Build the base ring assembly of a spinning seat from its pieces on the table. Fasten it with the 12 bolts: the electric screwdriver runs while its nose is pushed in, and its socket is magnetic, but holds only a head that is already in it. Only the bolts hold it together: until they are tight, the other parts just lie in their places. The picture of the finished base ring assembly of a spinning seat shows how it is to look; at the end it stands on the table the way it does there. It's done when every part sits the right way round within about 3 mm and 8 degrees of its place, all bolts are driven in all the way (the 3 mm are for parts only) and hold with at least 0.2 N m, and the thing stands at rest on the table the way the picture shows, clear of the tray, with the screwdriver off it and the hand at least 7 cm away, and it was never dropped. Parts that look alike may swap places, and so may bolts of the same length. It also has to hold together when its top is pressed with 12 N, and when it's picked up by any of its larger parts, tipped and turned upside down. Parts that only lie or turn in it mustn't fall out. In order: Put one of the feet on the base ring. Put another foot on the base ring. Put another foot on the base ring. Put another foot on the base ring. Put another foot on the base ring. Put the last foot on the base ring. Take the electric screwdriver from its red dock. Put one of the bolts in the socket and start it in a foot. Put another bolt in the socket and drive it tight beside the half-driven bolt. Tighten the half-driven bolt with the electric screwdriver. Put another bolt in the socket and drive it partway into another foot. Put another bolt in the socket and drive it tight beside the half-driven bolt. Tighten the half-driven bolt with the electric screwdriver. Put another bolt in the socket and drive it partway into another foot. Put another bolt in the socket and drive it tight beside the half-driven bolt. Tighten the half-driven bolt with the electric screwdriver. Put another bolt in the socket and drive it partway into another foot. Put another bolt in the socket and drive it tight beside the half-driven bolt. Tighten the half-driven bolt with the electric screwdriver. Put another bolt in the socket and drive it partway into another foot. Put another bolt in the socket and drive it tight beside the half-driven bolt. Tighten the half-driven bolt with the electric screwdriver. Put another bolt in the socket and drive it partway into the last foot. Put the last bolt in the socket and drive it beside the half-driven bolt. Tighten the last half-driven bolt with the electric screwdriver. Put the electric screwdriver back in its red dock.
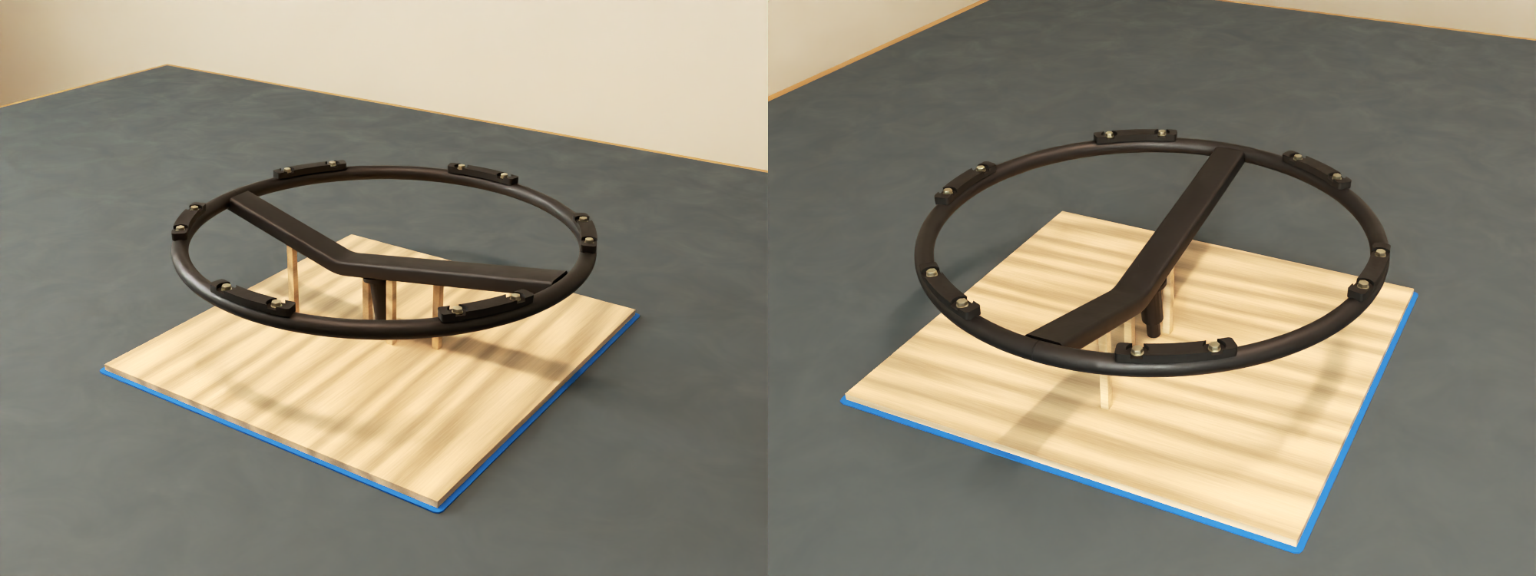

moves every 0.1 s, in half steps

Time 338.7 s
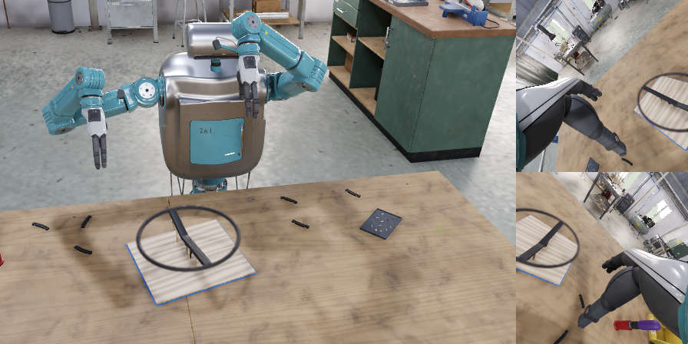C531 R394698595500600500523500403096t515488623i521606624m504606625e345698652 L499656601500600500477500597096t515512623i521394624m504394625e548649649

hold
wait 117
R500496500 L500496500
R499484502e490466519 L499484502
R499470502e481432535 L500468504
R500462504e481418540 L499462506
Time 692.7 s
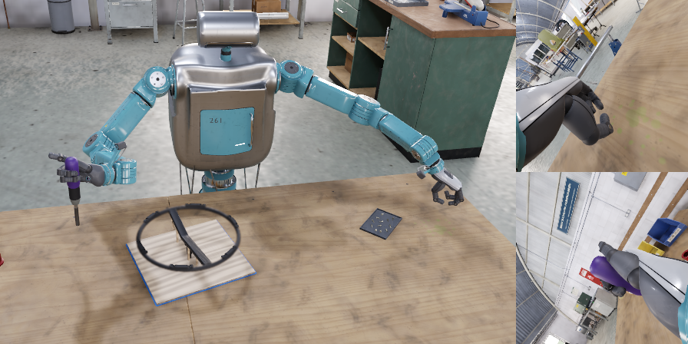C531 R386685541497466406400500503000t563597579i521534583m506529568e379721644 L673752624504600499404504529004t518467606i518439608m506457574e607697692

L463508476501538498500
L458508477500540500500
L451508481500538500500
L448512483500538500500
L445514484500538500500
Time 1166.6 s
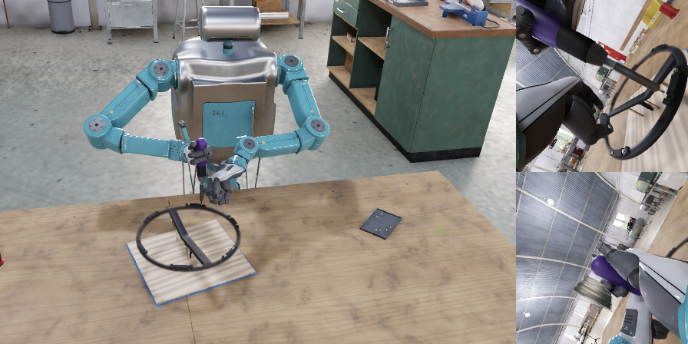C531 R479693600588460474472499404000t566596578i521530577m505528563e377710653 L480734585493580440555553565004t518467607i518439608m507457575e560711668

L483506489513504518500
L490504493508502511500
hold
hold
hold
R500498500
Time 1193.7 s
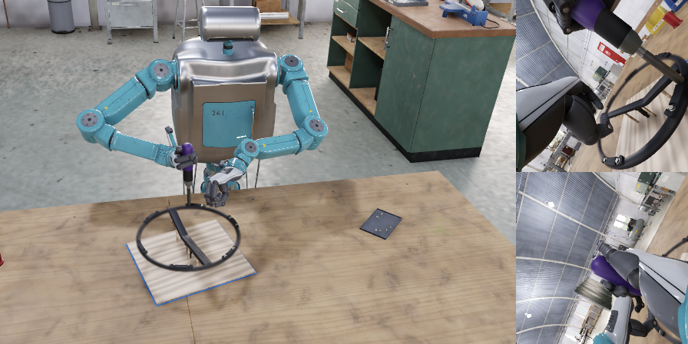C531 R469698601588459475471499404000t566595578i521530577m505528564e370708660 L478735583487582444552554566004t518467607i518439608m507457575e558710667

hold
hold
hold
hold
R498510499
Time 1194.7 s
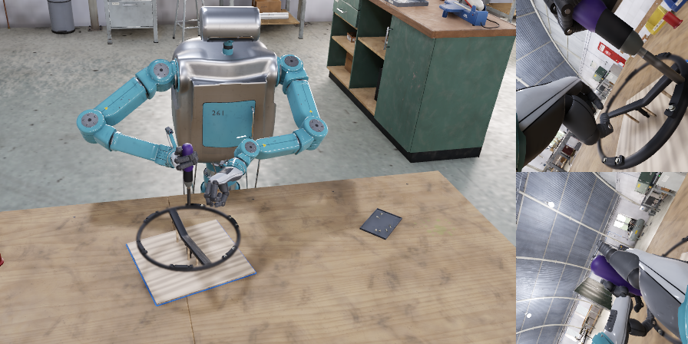C531 R469698601588459475471498404000t566595578i521530577m505528564e370709660 L478735583487582444552554566004t518467607i518439608m507457575e558710667

R498510499
hold
R498510499
hold
hold
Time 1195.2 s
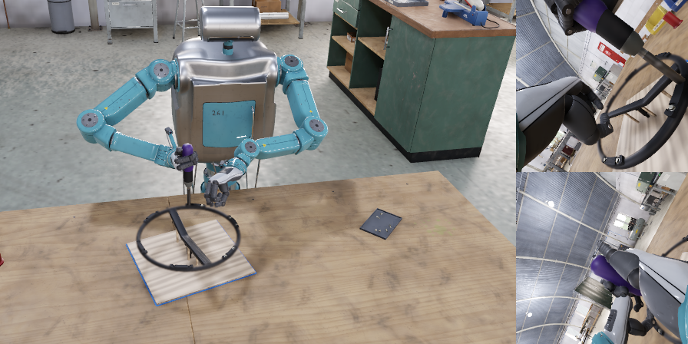C531 R469699601588459475472498404000t566595578i521530577m505528563e370709660 L478735583487582444552554566004t518467607i518439608m507457575e558710667

hold
hold
hold
hold
hold
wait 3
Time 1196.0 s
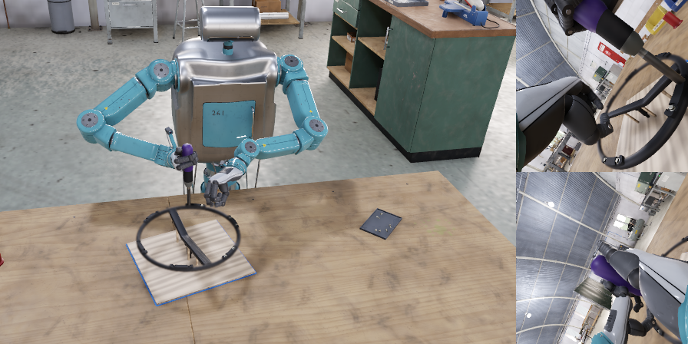C531 R469699601588459475472498404000t566595578i521530577m505528564e370709660 L478735583487582444552554566004t518467607i518439608m507457575e558710667

hold
R498508499
R498504499
R498496499
R498486499
R499480502
R499476502
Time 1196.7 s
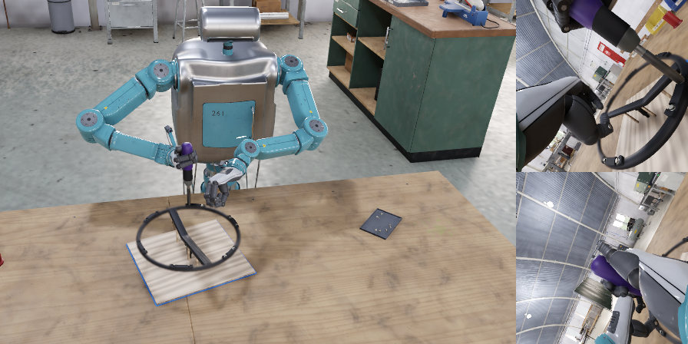C531 R468696601587458474472499404000t566595578i521530577m505528564e369708660 L478735583487582444552554566004t518467607i518439608m507457575e558710667

R501484503
hold
hold
hold
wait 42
R500498500 L502498501
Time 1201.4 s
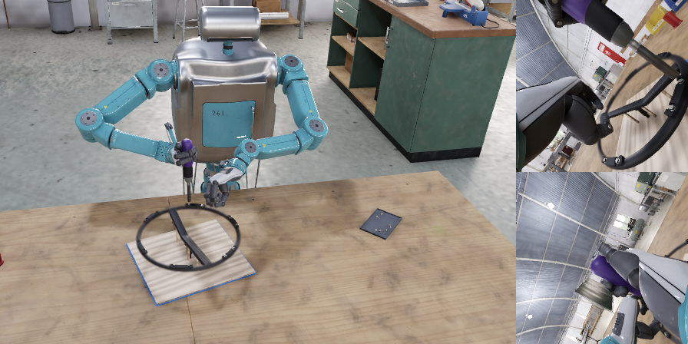C531 R468694601587458474471499404000t566595578i521530577m505528564e369707660 L478735583487582444552554566004t518467607i518439608m507457575e558710667

R501496498 L507496499504498502500
R501492498 L514492499508494502500
R500484500 L528484499514488503500
R499474502 L541478500519482503500
R502464501 L551474498522478505500
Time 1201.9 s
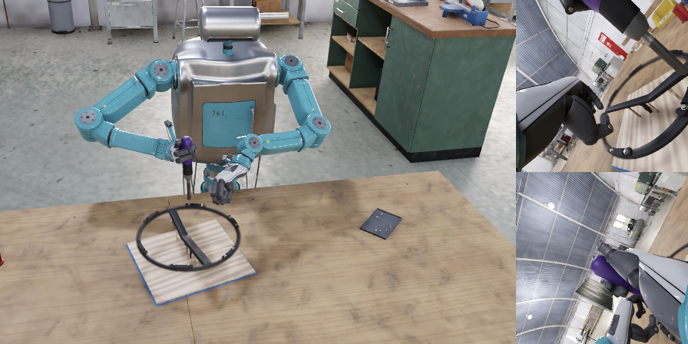C531 R468691601587458474471499404000t566595578i521530577m505528564e369706659 L484732583489586451545548575004t518467607i518439608m507457575e561707667

R503458499 L558470497526474507500
R500462500 L564468499527472505500
R500472500 L565468501525470504500e521466495
R500486500 L567470502524468506500
L567472502522468505500
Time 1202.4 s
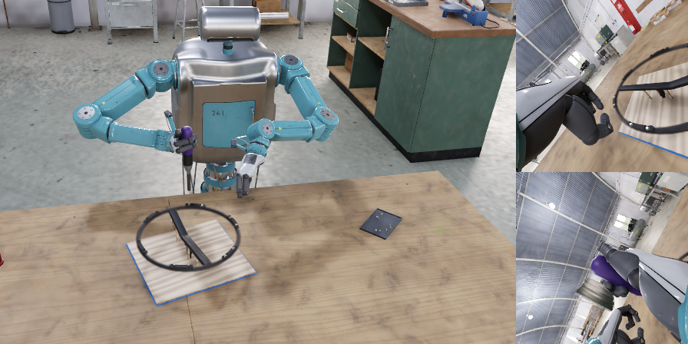C531 R469683601587458474471499404000t566595578i521530577m505528564e368703658 L501725584494595469520531593004t518467607i518439608m507457575e566700666

L569474503522468505500
L571474504519466506500
L571476507518466505500
L573480508517466502500e520476504
L574484510517464502500
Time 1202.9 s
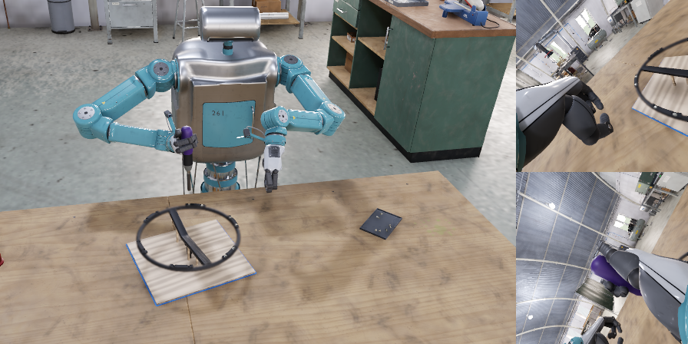C531 R469683601587458474471499404000t566595578i521530577m505528564e368703658 L520719586496599485489514598004t518467607i518439608m507457575e571694666

L573488512514464503500
L573492512512464502500
R500498500 L575498513512464502500
L574502515512462504500
L573506517510462503500e522492510
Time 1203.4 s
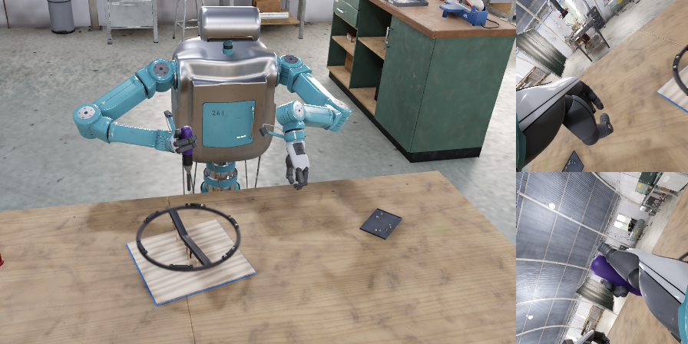C531 R468683601587458474471499404000t566595578i521530577m505528564e368703658 L540717590495600495456502590004t518467607i518439608m507457575e576692669

L575508518509462500500
L574510519509462500500
L572514523509462500500
L571518525507462499500
L569522524505462498500
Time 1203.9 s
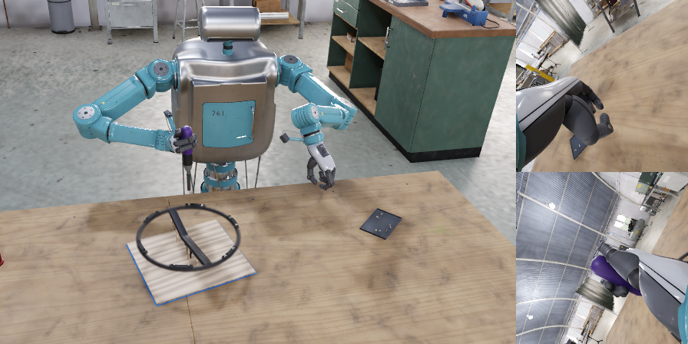C531 R468683601587458474471499404000t566595578i521530577m505528564e368703658 L559720596494600501428495569004t518467607i518439608m507457575e582692672

L569524524505462498500
L568526525505462498500
L566530529504462500500e520508518
L563532530503462499500
L565532531502460496500
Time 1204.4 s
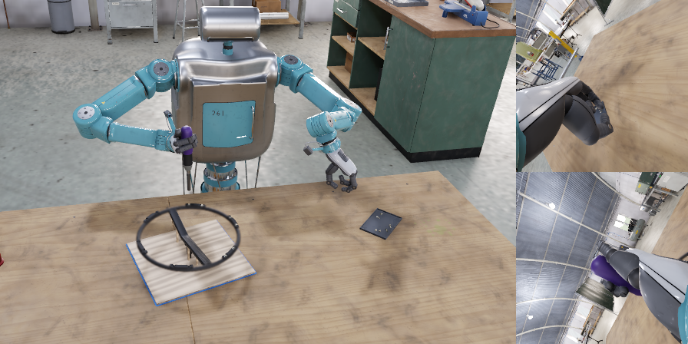C531 R468683601587458474471499404000t566595578i521530577m505528564e368703658 L577728604494600503408493539004t518467607i518439608m507457575e587695677

L563536534503460495500
L562540536502462496500
L561542538502462496500
L561544538500462496500
L556548539501462494500
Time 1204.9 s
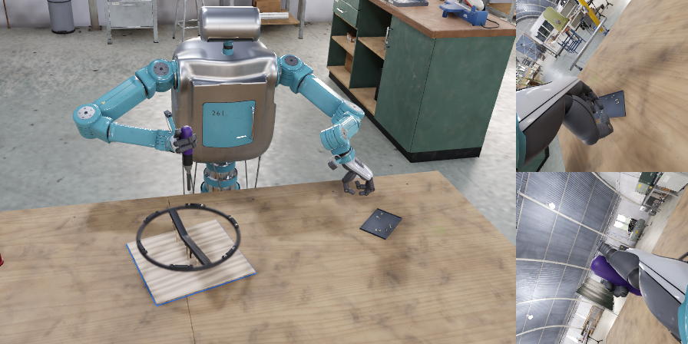C531 R468683601587458474471499404000t566595578i521530577m505528564e368703658 L594739613496600502400496504004t518467607i518439608m507457575e591701683

L555548541501462494500e512514520
L553550540501462494500
L554550543501462494500
L551552544501462494500
L549548545499462493500
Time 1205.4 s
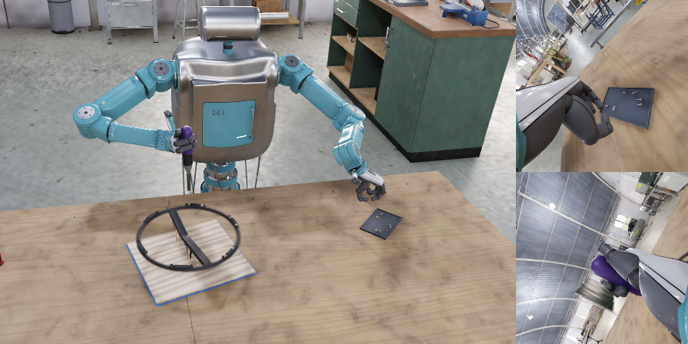C531 R468683601587458474471499404000t566595578i521530577m505528564e368703658 L609752625501600503405501469004t518467607i518439608m507457575e593706688

L542544541499466493500
L533536536498472495500
L522526526500480496500
L515516515501488498500
L505508507
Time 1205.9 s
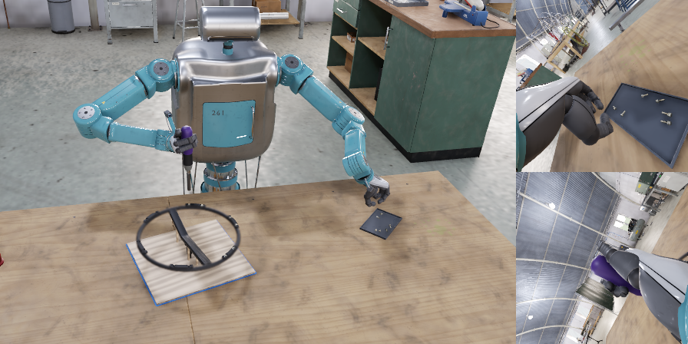C531 R468683601587458474471499404000t566595578i521530577m505528564e368703658 L617761633504600503415505448004t518467607i518439608m507457575e594709691

hold
hold
hold
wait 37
L502504496498498499500
L507512492498494499500
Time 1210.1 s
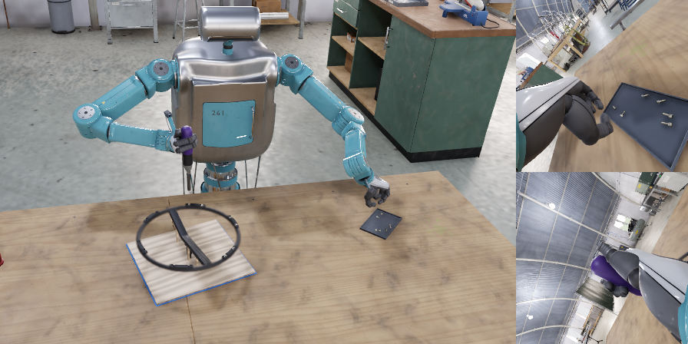C531 R468683601587458474471499404000t566595578i521530577m505528564e368703658 L617762633504600502415505447004t518467607i518439608m507457575e594710691

L510522485500490500500
L513534480501484498500
L512540482501484498500
L509536487498490499500
L504526493498496499500
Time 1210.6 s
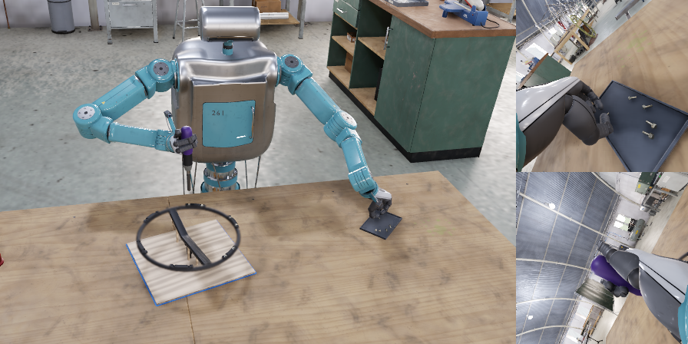C531 R468683601587458474471499404000t566595578i521530577m505528564e368703658 L620770629504600503422505438004t518467607i518439608m507457575e585710682

L501516498
L500510500
hold
hold
L500500500
hold
hold
hold
hold
hold
hold
hold
Lt500501500
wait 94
L500502500
hold
L500502500t500499500
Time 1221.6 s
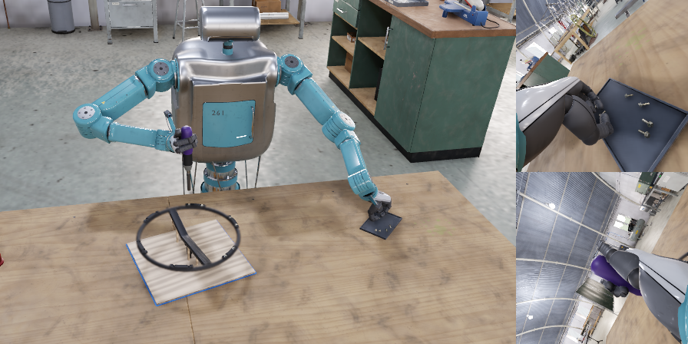C531 R468683601587458474471499404000t566595578i521530577m505528564e368703658 L620772628505600503422506438004t518467606i518439608m507457575e584711681

L500504500t500498500i500502500
Li500502499m500500499
Lt501497499i501504498m500500497
Lt501497499
Lt500498500m500500497
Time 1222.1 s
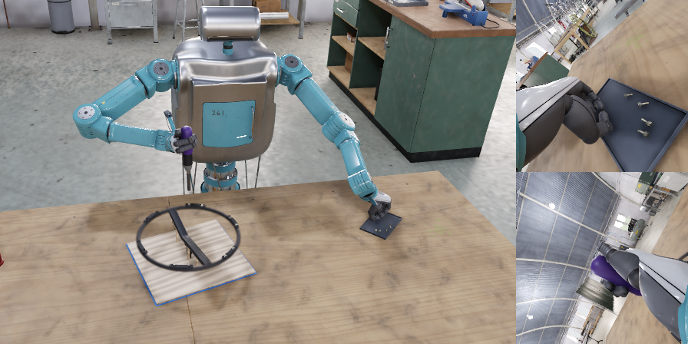C531 R468683601587458474471499404000t566595578i521530577m505528564e368703658 L620773628505600503422506438000t518463605i519443606m507457572e584711681

Lt500498500m500500497
Li500502500m500500497
Lt500498500m500500497
L500502500i500502500m500500497
L500504500t500498500i500502500m500500497
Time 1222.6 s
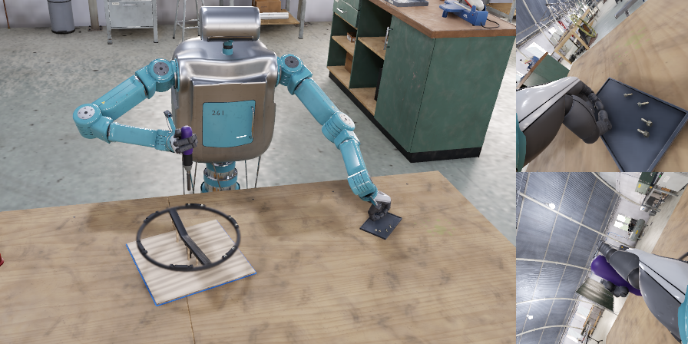C531 R468683601587458474471499404000t566595578i521530577m505528564e368703658 L620773628505600503422506438000t518461604i519445606m507456567e584711681

Lt500499500i500501500m500500497
Lt500498500i500501500m500500497
Li500501500m500499498
Lm500499498
L502504501i500502500
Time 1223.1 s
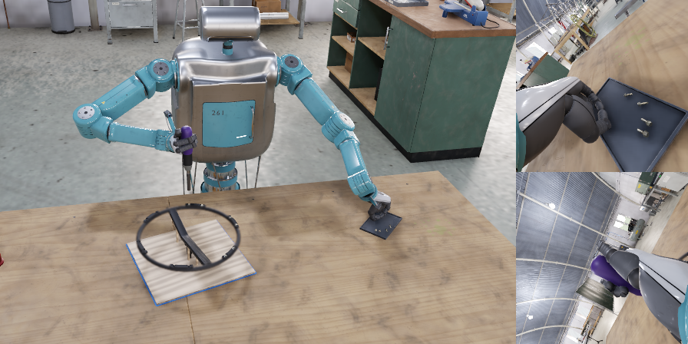C531 R468683601587458474471499404000t566595578i521530577m505528564e368703658 L620773628505600503422506438000t518460604i519446606m507455563e583711681

hold
Lt500498500
hold
hold
Li500502499
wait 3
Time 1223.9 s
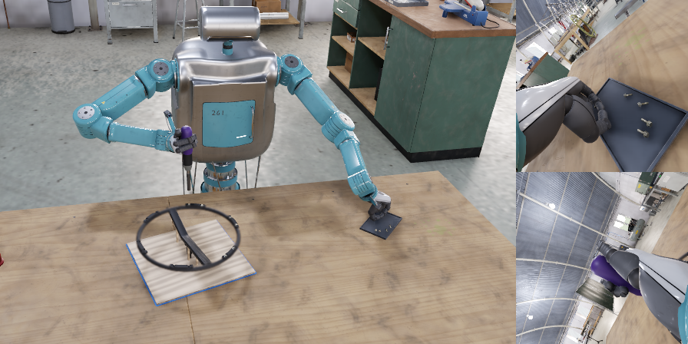C531 R468683601587458474471499404000t566595578i521530577m505528564e368703658 L620773628505600503422506438000t518460605i519446606m507455563e583711681

Le470538502
hold
L501504507t500498499
L500494504
L501482503
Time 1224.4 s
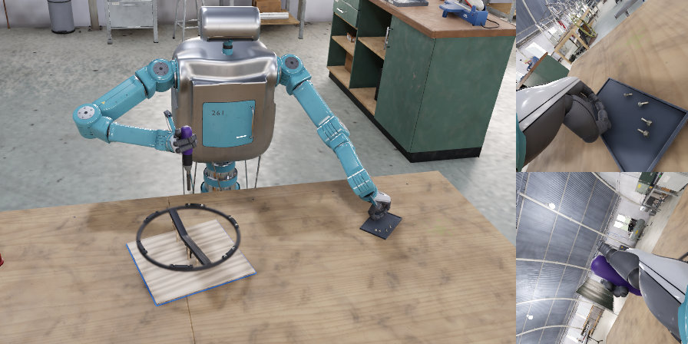C531 R468683601587458474471499404000t566595578i521530577m505528564e368703658 L620772629505600503422506438000t518460605i519446607m507455563e580716682

L501470498i500503499
L497466496502504501500
L492468493502512501500
L490472490504518502500t500497499
L485480485505526503500
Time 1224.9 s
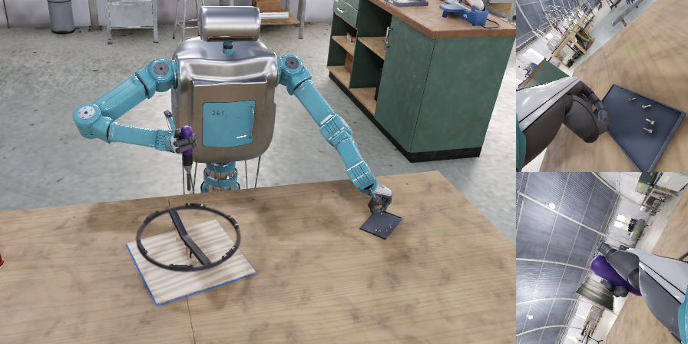C531 R468683601587458474471499404000t566595578i521530577m505528564e368703658 L619764627504600504417506444000t518460605i519447607m507455563e583715683

L479486480504534505500
L474492477504538505500
L474492477505538503500i501503498
L473494479505538503500
L469494481506538501500
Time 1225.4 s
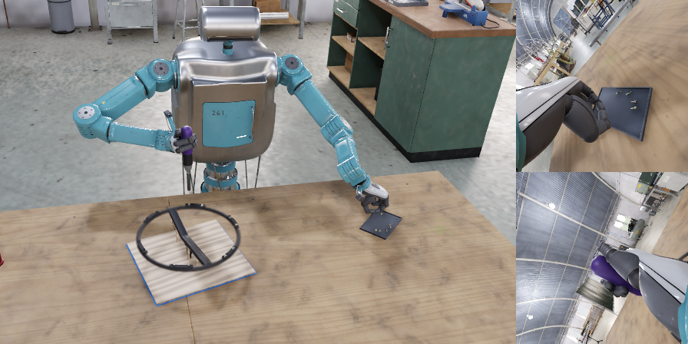C531 R468683601587458474471499404000t566595578i521530577m505528564e368703658 L612762621503600508403505475000t518459605i519446607m507455563e584716685

L468494483508538502500
L468492483506538501500
L468492483506538501500
L468490483507538499500
L467490485507538499500
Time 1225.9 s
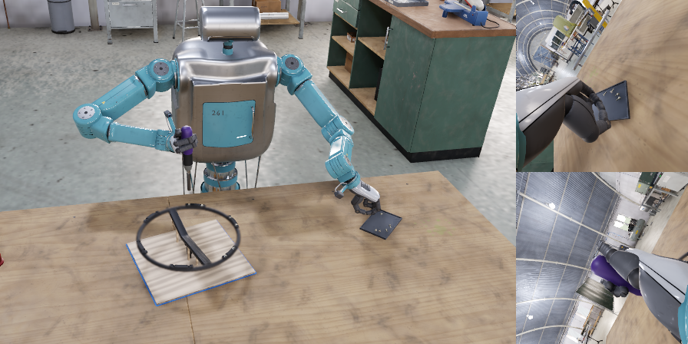C531 R468683601587458474471499404000t566595578i521530577m505528564e368703658 L604760617507599513401506510000t518459605i519446607m507455563e584716686

L466490484505538498500e511494506
L466492484505538498500
L466492484506538497500
L465492485507538495500
L464492487506538494500
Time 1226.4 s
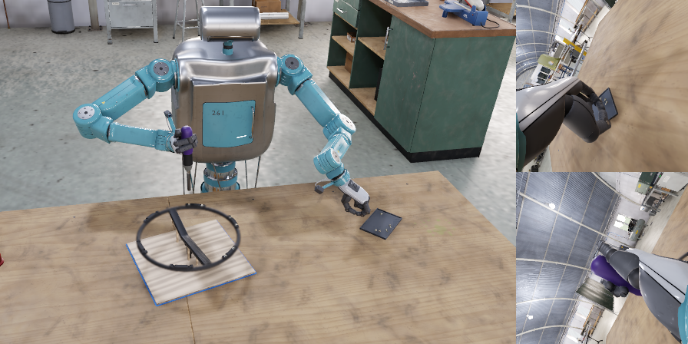C531 R468683601587458474471499404000t566595578i521530577m505528564e368703658 L594757612515598515411507545000t518459605i519446607m507455563e586716687

L463492489506538494500
L462494491506538494500
L462494491506538494500
L464494492505538491500
L464492492506538489500
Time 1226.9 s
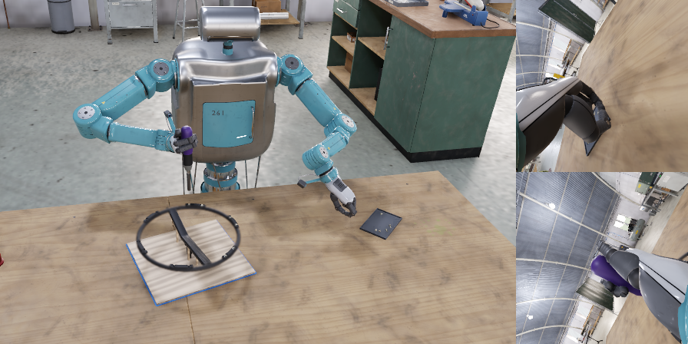C531 R468683601587458474471499404000t566595578i521530577m505528564e368703658 L585755610527595513433509573000t518459605i519446607m507455563e587716688

L464492492504536488500
L464492492504536488500t501497499
L464494492504536488500e507490499
L465494493502536488500
L465492493501536485500
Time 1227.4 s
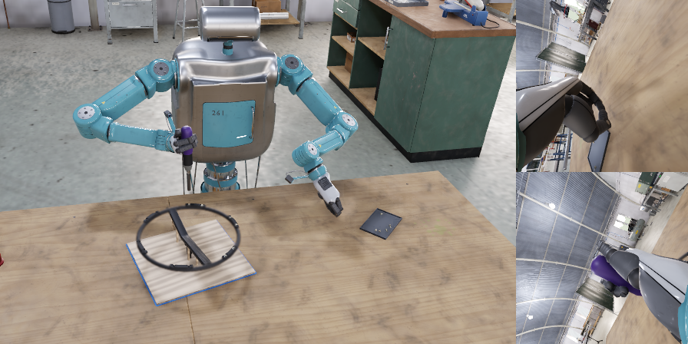C531 R468683601587458474471499404000t566595578i521530577m505528564e368703658 L576753607541591505462512592000t518459606i519446607m507455563e588714688

L463492493502536483500
L460494494502536483500
R508498502499498502500 L462494495501534482500
R520498504499496502500 L463494496499534481500
R543498505500494500500 L462496498499532481500
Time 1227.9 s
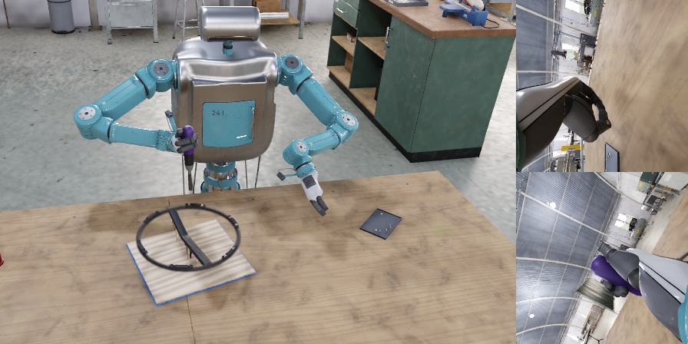C531 R470683601588458476473499404000t566595578i521530577m505528564e369704657 L566751605555583490496515599000t518459606i519446607m507455563e588713688

R564496507502490501500e541516466 L464496499497532480500
R584496513501486503500 L464494499496532478500
R596496520501484503500 L465492502497530476500
R604496522501484503500e575520454 L464494503495530475500e500492496
R608496520499482502500 L464496503495530475500
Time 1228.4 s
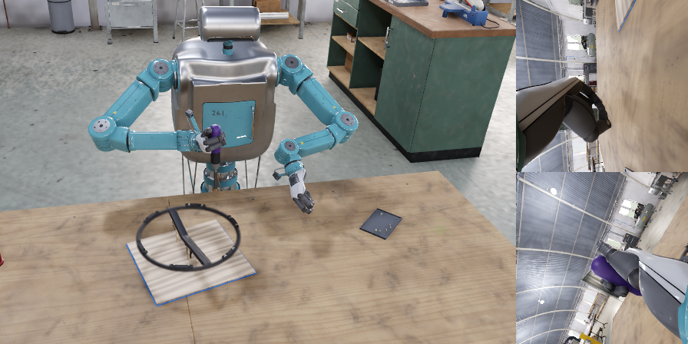C531 R493683606590458486485499401000t566595578i521530577m505528564e385710647 L557749604566569470527515595000t518459606i519446607m507455563e589713687

R609494518499482502500e585510460 L466494504494528474500
R609494518501482503500 L469492503492526473500
R607494517501484503500e588500468 L470492504493524471500
R607496517501484503500 L470492504493524471500
R608496515501482503500e590496481 L471490507491522470500
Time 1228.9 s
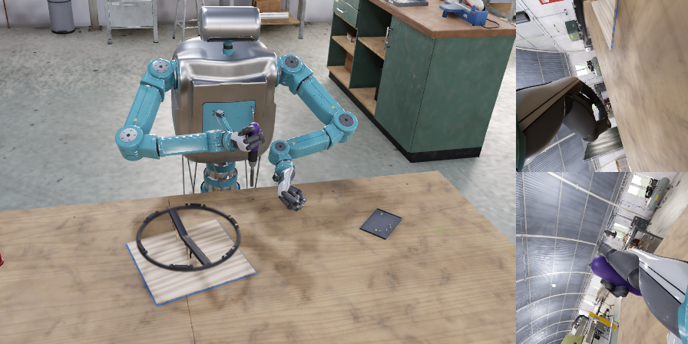C531 R522681612591459501501499400000t566595578i521530577m505528563e409712639 L548746604572548450552509585000t518459606i519446607m507455563e588712686

R611496514501482503500e593492484 L474490511489520469500
R610496516501484503500 L475490512488518468500
R610498516501484503500e594490499 L475490512489518467500
R598498517501484503500 L475488513489516467500
R584500516499486502500e575492509 L476488514487514466500
